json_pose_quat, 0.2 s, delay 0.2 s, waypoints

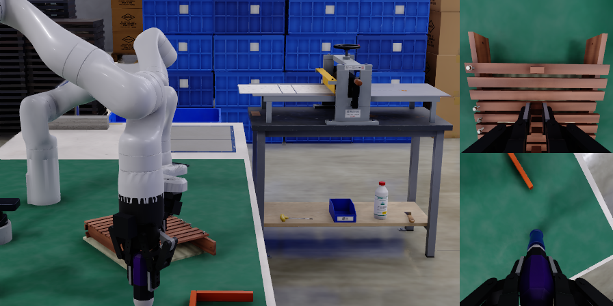R 460 -617 177, 0 1 -100, 82 -57 -1, 34. L 439 -90 76, 0 0 -100, -82 -58 0, 17. Camera 585 -1731 669, 2 97 -24, 100 -2 0
{"right": {"position": [0.460, -0.617, 0.177], "rotation": [0.004, -0.885, -0.466, 0.000], "gripper": 0.034}, "left": {"position": [0.439, -0.090, 0.076], "rotation": [0.001, -0.888, 0.459, 0.002], "gripper": 0.017}}

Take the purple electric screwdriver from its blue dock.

{"right": {"position": [0.460, -0.617, 0.178], "rotation": [0.002, -0.888, -0.460, 0.002], "gripper": 0.024}, "left": {"position": [0.439, -0.091, 0.076], "rotation": [0.001, -0.886, 0.463, 0.001], "gripper": 0.008}}
